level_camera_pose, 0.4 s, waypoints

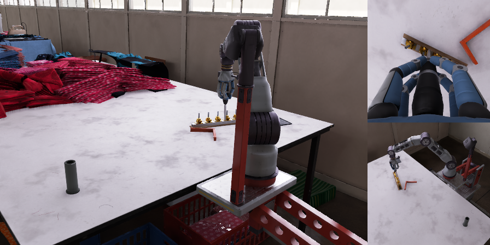R 240 470 1804, 2 100 2, -67 3 -74, 5, tips 19 -11 146, 18 10 145, -18 10 145, -18 -12 146. Base. Camera 635, 1 33 94, 100 -2 0
R560617701502600502433503426005t500500500i500500500m500500500r500500500 B500500500

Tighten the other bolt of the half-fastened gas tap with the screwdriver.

R560616701502600502433503426000t497516492i508478488m508477487r508524487
